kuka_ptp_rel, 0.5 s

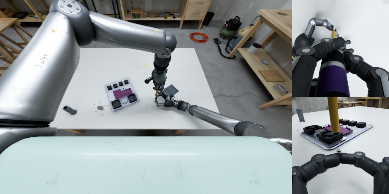R joints 24 43 -70 77 1 44 127, 501 -75 70, 34 94 -3, 94 -34 0, 0, tips 0 -9 128, 23 89 140, 0 4 131, -23 78 145. L joints 103 -4 -111 85 -70 11 30, 509 -74 224, 6 1 -100, 85 52 6, 24, tips 0 11 144, 23 -3 147, 0 -31 146, -23 9 140. Torso joints 800. Base. Head 0 60. Camera 122 -2 749, 50 0 -87, 0 -100 0

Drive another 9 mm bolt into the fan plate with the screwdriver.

L: PTP_REL {A1 -1.62, A2 0.27, A3 -1.77, A4 0.71, A5 2.72, A6 -2.38, A7 -4.38}
L: GRIP(9.2)
